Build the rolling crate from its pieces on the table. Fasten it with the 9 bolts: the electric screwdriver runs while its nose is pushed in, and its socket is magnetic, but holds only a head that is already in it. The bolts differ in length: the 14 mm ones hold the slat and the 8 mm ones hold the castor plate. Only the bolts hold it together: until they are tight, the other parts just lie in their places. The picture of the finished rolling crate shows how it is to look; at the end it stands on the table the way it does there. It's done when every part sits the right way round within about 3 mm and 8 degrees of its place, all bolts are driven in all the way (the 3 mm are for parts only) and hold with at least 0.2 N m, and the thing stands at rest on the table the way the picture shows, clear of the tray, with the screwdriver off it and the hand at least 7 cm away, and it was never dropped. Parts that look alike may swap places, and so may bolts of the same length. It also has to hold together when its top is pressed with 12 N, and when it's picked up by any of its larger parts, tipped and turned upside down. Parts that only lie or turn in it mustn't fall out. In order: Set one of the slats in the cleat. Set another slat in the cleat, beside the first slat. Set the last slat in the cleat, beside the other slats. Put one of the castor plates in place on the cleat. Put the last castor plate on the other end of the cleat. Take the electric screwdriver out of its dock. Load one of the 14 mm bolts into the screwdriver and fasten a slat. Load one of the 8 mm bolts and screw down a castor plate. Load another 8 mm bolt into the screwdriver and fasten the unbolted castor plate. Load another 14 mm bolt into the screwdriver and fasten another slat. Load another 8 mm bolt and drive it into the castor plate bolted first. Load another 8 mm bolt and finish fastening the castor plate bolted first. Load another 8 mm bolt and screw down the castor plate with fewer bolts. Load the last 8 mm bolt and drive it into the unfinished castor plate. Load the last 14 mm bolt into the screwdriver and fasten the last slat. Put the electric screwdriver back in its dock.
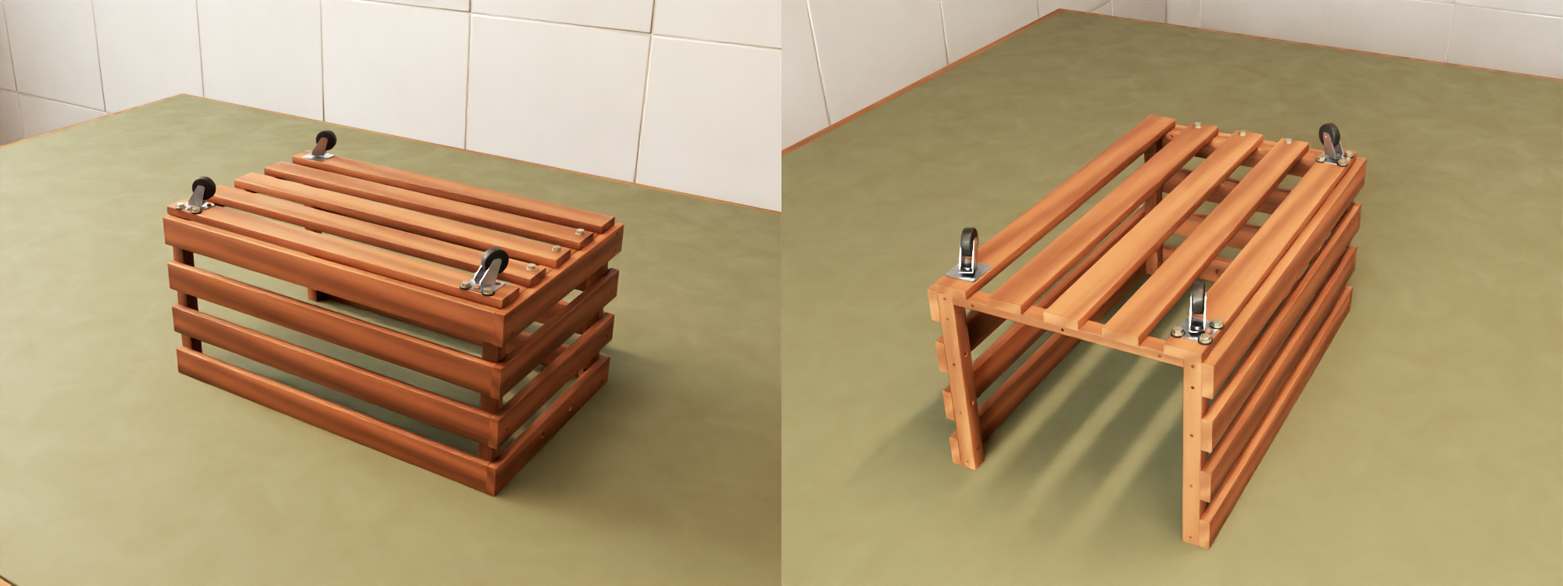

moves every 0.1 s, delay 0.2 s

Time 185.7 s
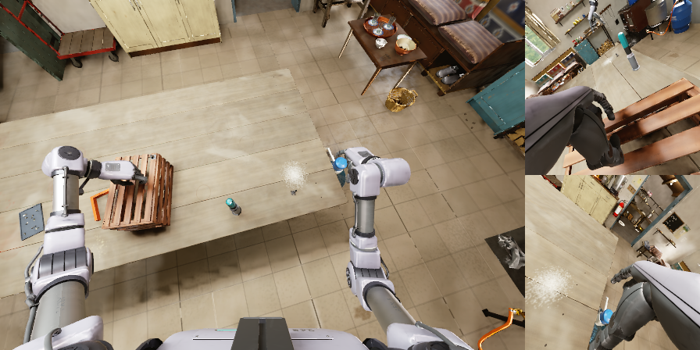C569 R575659322505600501488500599068t515489623i525601625m505544575r489540566l473537560e572650227 L366674309499600496404498471014t516474608i523434610m505456574r489460566l473462559e377620235 E500569

R490509501499492500500t500511500i499490500 L531483507502478501500
R487511501500490501500t500511500i499490500 L538481508502473501500
R486512501500489501500t500511500i499489500 L542482510502471500500
R486512502500488500500t500511500i499489500 L546484510502470500500
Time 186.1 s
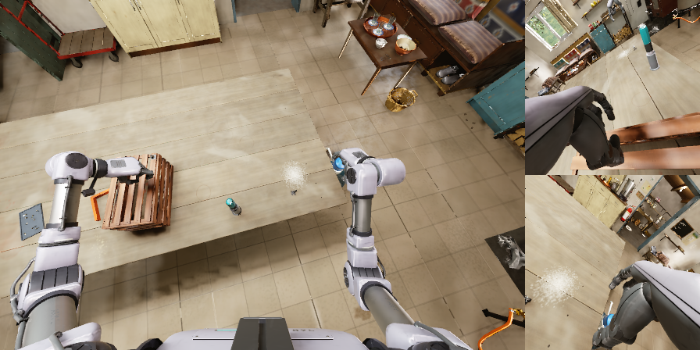C569 R572662322505600500478501598049t515501624i524587626m505544575r489540566l473537560e570650227 L376668311497600497415496447014t516474608i523434610m505456574r489460566l473462559e374620226 E500569

R485512502500488500500t500511500i499489500 L547486511502469500500
R486512502500488501500t500510500i499489500 L546489511503470501500
R486512502500488501500t500509500i500495500 L543492510503471501500
R485514502500489500500t500508500i500495500 L541494510502472501500
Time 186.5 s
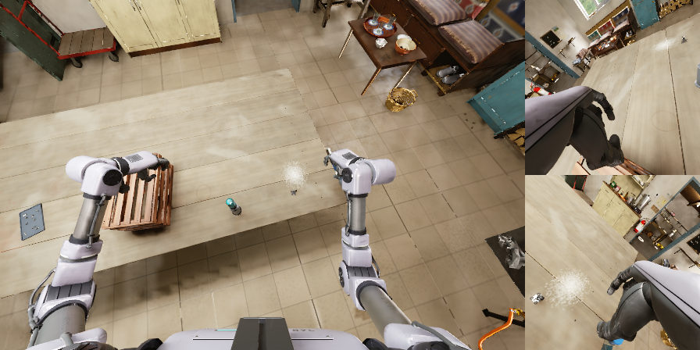C569 R565668323504600501462501592029t515515624i523573626m505544575r489540566l473537560e567651228 L395662316497600498446497416014t516474608i523434610m505456574r489460566l473462559e378627218 E500569

R484515502499489500500t500509500i500497500 L536496509501474501500
R485515502499489501500t500508498i499487497m500500498r500500498l500500499 L526497506501482501500
R485515502500488501500t502522493i498474490m500500497r500500497l500500497 L517499504500489501500
R484516501500488501500t503530488i497469485m500500497r500500497 L508501502499495501500
